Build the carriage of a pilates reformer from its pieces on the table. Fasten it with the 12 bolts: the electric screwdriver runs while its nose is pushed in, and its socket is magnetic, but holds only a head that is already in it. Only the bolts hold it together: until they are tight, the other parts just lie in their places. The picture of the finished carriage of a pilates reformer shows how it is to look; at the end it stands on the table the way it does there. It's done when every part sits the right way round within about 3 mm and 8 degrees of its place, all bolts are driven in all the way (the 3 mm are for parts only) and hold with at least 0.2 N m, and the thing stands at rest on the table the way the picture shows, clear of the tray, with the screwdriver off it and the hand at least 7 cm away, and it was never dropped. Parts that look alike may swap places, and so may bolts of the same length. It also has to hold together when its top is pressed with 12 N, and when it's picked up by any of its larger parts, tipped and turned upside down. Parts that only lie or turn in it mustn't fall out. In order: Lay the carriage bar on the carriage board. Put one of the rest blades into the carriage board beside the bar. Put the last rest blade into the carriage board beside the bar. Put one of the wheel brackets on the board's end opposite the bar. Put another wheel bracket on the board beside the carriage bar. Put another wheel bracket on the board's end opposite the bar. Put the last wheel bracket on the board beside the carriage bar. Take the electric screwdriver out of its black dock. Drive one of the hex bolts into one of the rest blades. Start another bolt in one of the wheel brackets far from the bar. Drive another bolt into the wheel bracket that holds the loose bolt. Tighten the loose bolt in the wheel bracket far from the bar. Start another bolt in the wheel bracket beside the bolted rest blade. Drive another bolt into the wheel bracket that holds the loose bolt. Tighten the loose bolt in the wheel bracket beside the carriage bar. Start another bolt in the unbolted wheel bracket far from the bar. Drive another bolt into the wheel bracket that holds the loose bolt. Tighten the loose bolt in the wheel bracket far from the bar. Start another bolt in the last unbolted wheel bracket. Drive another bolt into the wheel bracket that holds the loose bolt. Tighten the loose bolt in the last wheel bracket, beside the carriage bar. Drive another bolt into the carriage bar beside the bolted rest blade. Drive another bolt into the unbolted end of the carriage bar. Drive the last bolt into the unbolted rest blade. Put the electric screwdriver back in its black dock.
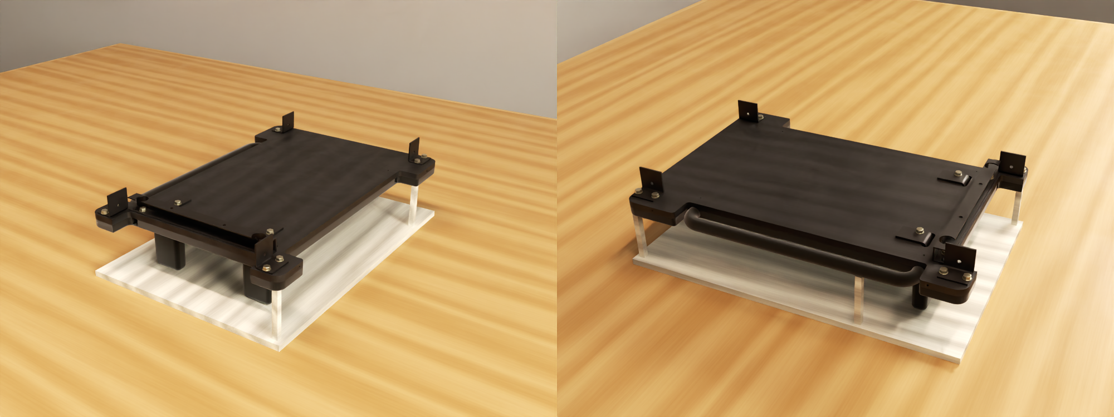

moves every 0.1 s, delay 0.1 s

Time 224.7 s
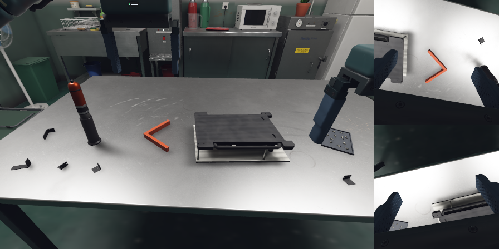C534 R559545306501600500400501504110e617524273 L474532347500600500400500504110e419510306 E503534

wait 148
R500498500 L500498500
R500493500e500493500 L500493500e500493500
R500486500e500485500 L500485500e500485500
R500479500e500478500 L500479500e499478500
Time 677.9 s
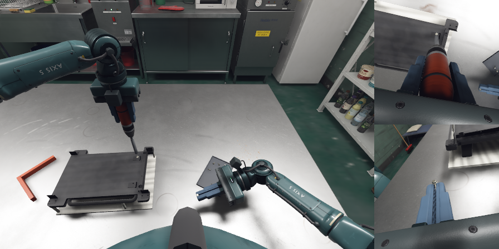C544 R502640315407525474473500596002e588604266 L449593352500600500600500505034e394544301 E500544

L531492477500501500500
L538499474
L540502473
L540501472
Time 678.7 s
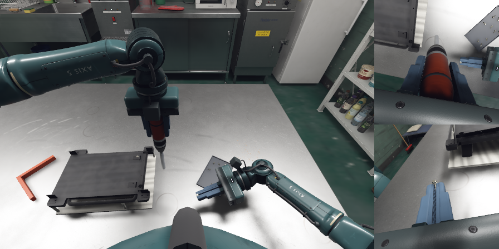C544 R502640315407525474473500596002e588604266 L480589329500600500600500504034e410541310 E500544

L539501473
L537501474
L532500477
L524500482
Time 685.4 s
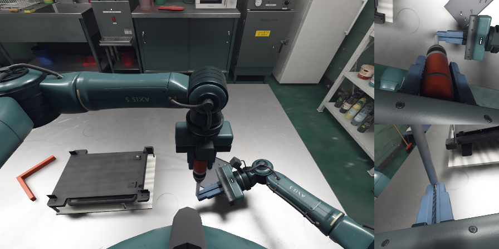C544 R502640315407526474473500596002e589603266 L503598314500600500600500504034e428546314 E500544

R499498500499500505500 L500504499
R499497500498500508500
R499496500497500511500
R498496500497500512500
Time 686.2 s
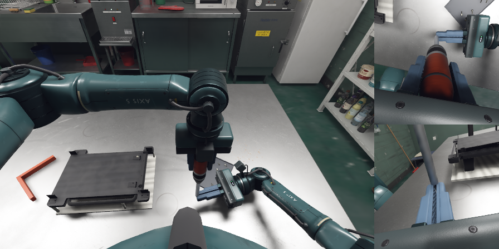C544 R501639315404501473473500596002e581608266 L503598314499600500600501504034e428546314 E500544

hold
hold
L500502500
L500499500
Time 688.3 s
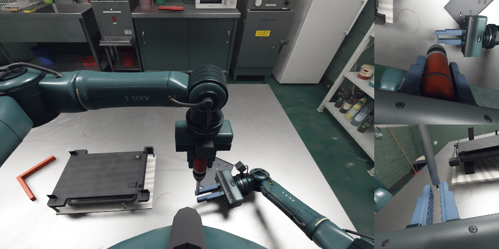C544 R501639315404500473473499596012e580608266 L503597314500600501600500504034e428545314 E500544

hold
hold
hold
hold
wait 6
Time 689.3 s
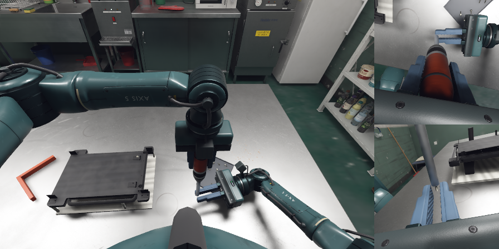C544 R501639315404500473473499596012e580608266 L503597314500600500600500504034e428546314 E500544

hold
R506500501 L499495500
R515500504 L497488501
R517490508497498498500 L487484504
R512474511493495496500 L474484509
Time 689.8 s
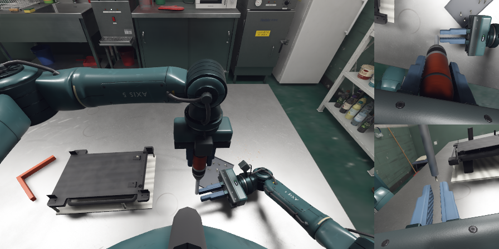C544 R506637317404500472472501596012e582606267 L500594315500600500600500504034e425544314 E500544

R504461512491492494500 L463485514
R501455513489491491500 L457484516
R499452514489492489500 L455484517
R499452514489493487500 L454485518
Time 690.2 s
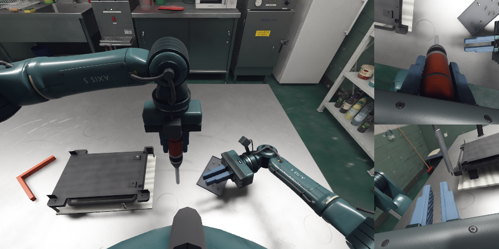C544 R507619323408507461463520591012e587599276 L483587322500600500600500504034e409541310 E500544

R498453514490494485500 L453486518
R498455516490496484500 L454488517
R499455517490498483500 L454491517
R500454518491499481500 L454494517
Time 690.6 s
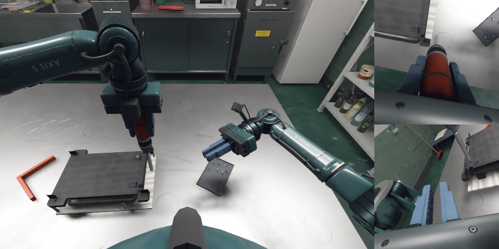C544 R506599329415522453465542584012e589587289 L462582329500600500600500504034e394540301 E500544

R502458519490502476500 L453496518
R503465520489505471503 L453498519
R504474521489508468500 L452497520
R505486519489510467497 L453496520
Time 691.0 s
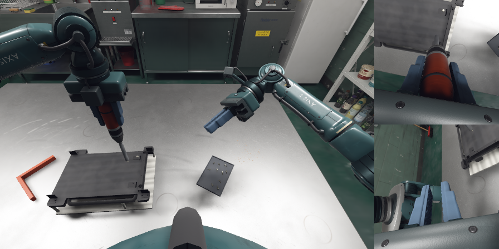C544 R507584338427549453492563577015e587570301 L442581337500600500600500504034e384540293 E500544

R507495518490513467500 L453496519
R507499517492515468497 L453498518
R508505515493517469500 L453501518e488497486
R508511514494520470500e490482508 L454505518
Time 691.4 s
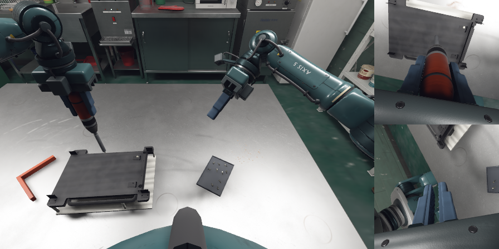C544 R510585346447574459540565565008e582557308 L421582345500600500600500504034e378541286 E500544

R510521511495523471500 L455508517
R511531507496525471500 L456511515
R511538504499526473500 L457510515
R509547499501525476500 L459511514
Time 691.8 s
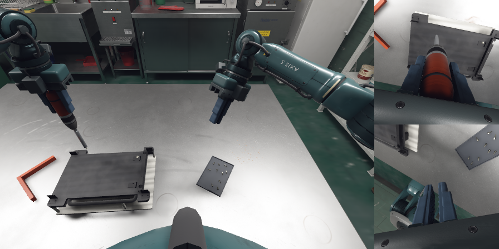C544 R515597349469590470583541539008e581555309 L402586352500600500600500504034e376542284 E500544

R509552497502523480500 L469511511
R509553496504521483500 L483513507
R510552496506519486500 L495510503
R510552495506518488500 L500504500
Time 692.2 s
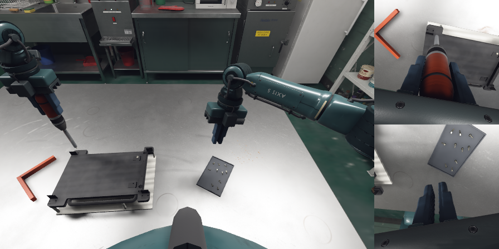C544 R519619348487598483598515511008e582561307 L393592355500600500600500504034e376543284 E500544

R509553495507517489500
R507551496508516490500
R505547496507513493500
R504540497505509496500
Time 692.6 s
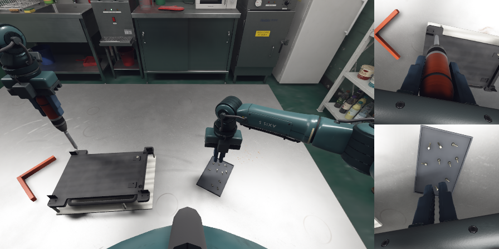C544 R523641346498600495599501488008e581569304 L393592355500600500600500504034e376544284 E500544

R502531499503504498500
R501524500
R500514500
R501506500
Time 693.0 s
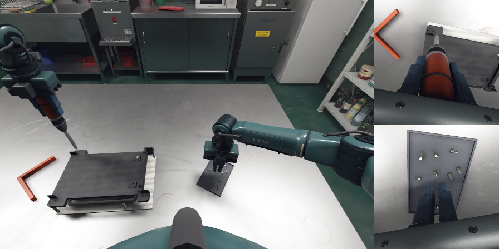C544 R523652346500600497599500484008e579574303 L393592355500600500600500504034e376544283 E500544

hold
R500500500
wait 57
L499499500
R501504500 L496502502
R502509501500499500500 L492507503
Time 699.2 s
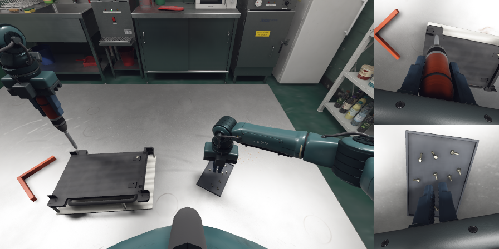C544 R523653346500600497599500485008e579574303 L392592355500600500600500504034e376544284 E500544

R501510501500498500500 L493510502
R501507501 L495512501
R501505500 L498510500
R501505500 L500508500
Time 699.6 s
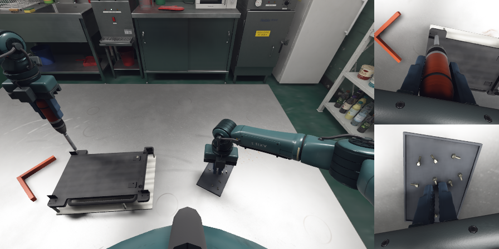C544 R524656347500600497599500486008e578575303 L390597356500600500600500504034e376545284 E500544

R500505500 L500506500
R500504500 L500504500
R500503500 L501502500
hold
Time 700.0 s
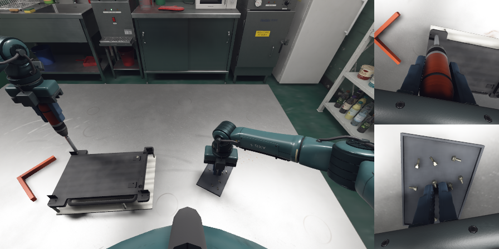C544 R524658347500600497599500486008e577576303 L390599356500600500600500504034e376546284 E500544

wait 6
L500501500
L500500501
hold
L501500501
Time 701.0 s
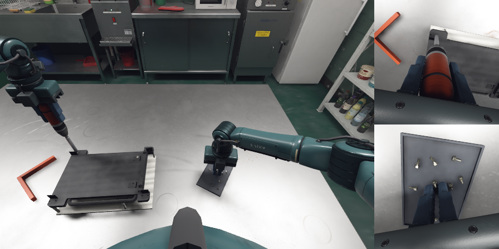C544 R524658347500600497599500486008e577576303 L390599357500600500600500504034e376546284 E500544

L502500501
hold
L501499501
L500498501
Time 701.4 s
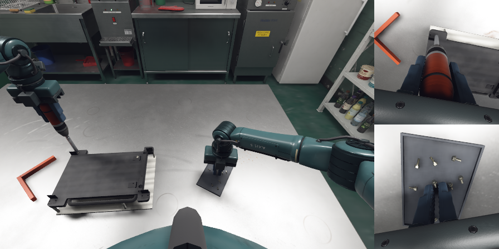C544 R524658347500600497599500486008e577576303 L390599357500600500600500504034e376546284 E500544

hold
L499499500
hold
L500500500
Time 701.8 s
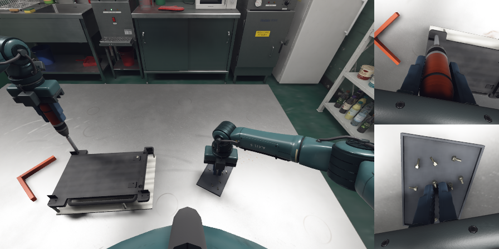C544 R524658347500600497599500486008e577576303 L390599357500600500600500504034e376546284 E500544

L500500500
hold
hold
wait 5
L500501500
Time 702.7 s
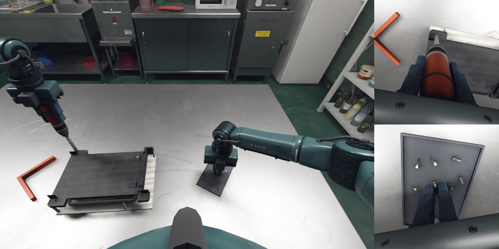C544 R524658347500600497599500486008e577576303 L390600357500600500600500504034e376546284 E500544

L500502500
L500502499
L500501499
L500501500
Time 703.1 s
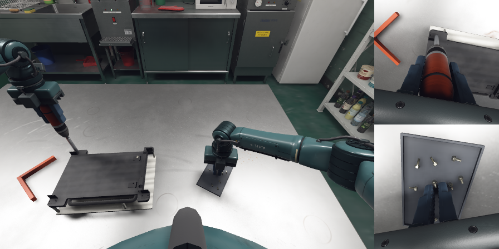C544 R524658347500600497599500486008e577576303 L390600356500600500600500504034e376547284 E500544

hold
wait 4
L500501500
hold
L500500500
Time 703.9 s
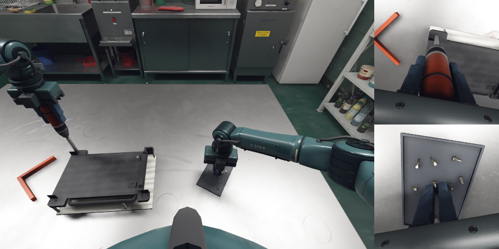C544 R524658347500600497599500486008e577576303 L390600356500600500600500504034e376547284 E500544

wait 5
L499500499
hold
L499500501
hold
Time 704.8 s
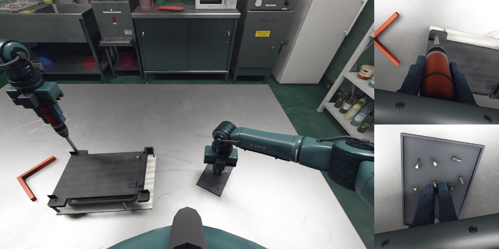C544 R524658347500600497599500486008e577576303 L390600356500600500600500504034e376547284 E500544

L500500501
L501500501
L501500500
hold
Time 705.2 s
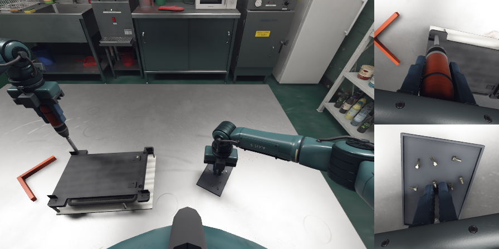C544 R524658347500600497599500486008e577576303 L390600357500600500600500504034e376547284 E500544

L501499499
L500499499
hold
L499499500
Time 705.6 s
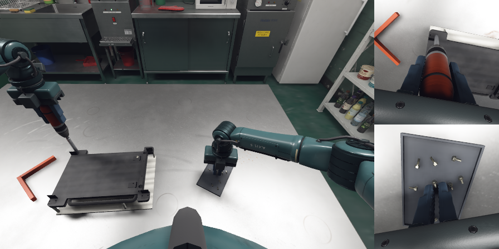C544 R524658347500600497599500486008e577576303 L390600356500600500600500504034e376547283 E500544

L499499501
hold
L500499502
hold
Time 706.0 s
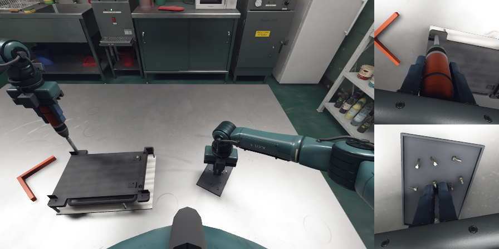C544 R524658347500600497599500486008e577576303 L390600356500600500600500504034e376547284 E500544

L501500501
L501500500
hold
hold
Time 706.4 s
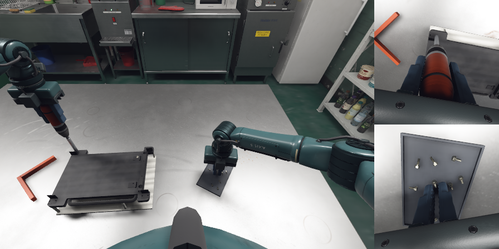C544 R524658347500600497599500486008e577576303 L390600357500600500600500504034e376547284 E500544

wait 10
R500501500500500500497
L500502500e499497499
L500503500
L500504499
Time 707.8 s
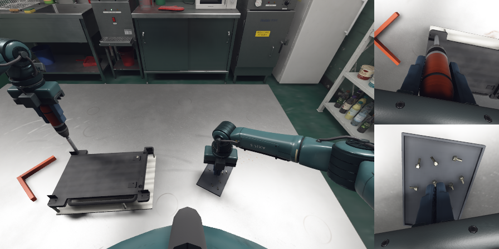C544 R524658347499600498599500486002e577576303 L390600357500600500600500504034e376545284 E500544

L500505499
R501501500500500500497 L499506499
R501498500 L499506499500500500500
R500490500
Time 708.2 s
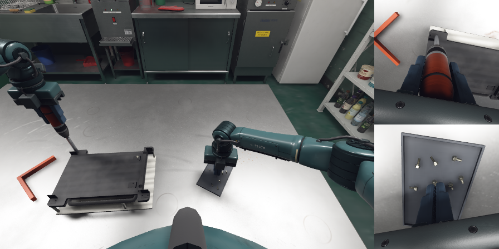C544 R524658347499600498599500486001e578576303 L390601356500600500600500504034e376546284 E500544

R498482499499497501507
R496479496496490504500 L499505500
R494482491492481509500
R491489484489471516500
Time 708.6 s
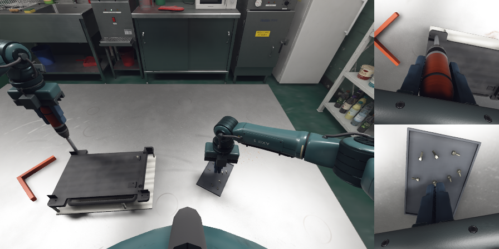C544 R523650346496600494600504497002e581573303 L390601356500600500600500504034e376546284 E500544

R488495480488464523500
R487497479490463527500
R487496480494464531500
R487496480499466534500
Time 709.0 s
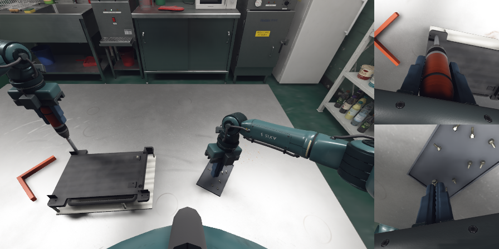C544 R517648337472591469581540543002e582577300 L390601356500600500600500504034e376546284 E500544

R487496481503469536500
R486495482507473539500
R485495482512477540500 L500503500
R486495481517481541500 L500500500
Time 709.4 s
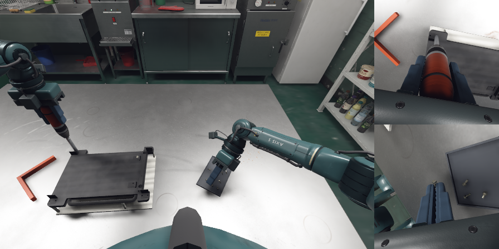C544 R512646329447572456532565568002e584583296 L390601356500600500600500504034e376546284 E500544

R485494480521486541500 L500499500
R485493482526491539500 L500500500
R487493484528495534500
R490494487526499528500
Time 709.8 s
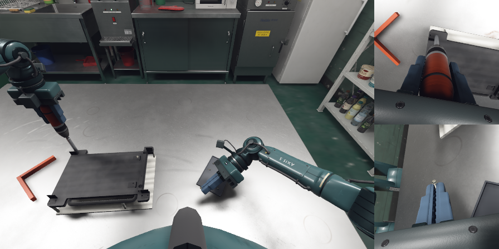C544 R506643321421545459480544588002e588593283 L390601356499600500600500504034e376546284 E500544

R492495490522502521500
R494497492517503514500
R497498495511502509500
hold
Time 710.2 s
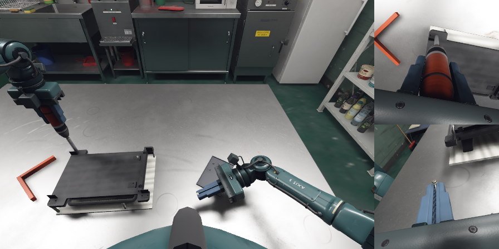C544 R502640316408528472473505596002e591599271 L390601356499600500600501504034e376546284 E500544

R499500500501500501500
hold
R500500500
hold
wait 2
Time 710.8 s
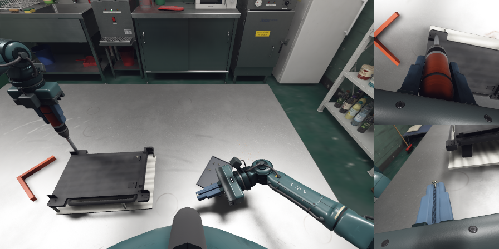C544 R502640315407525474473500596002e592600270 L390601356499600500600500504034e376546284 E500544

hold
L500500501500498500500
L500500501500496500500
hold
L500499500
L500498500
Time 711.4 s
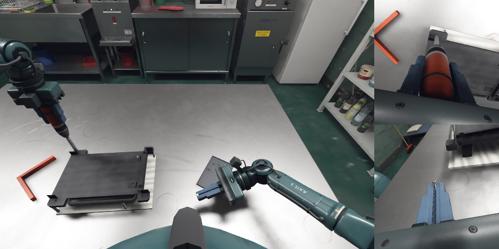C544 R502640315407525474473500596002e592600270 L390601356500600500600500508034e376546284 E500544

L500497500
hold
L500496500
L500494500
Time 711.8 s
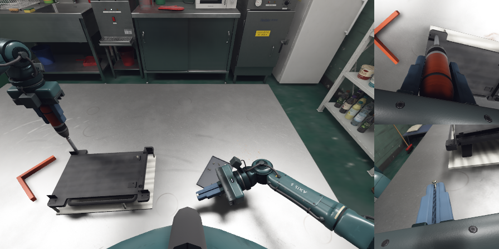C544 R502640315407525474473500596002e592600270 L390600356500600500600500508034e376546283 E500544

L501493500
L500487500
L500480500500502500500
L506474498
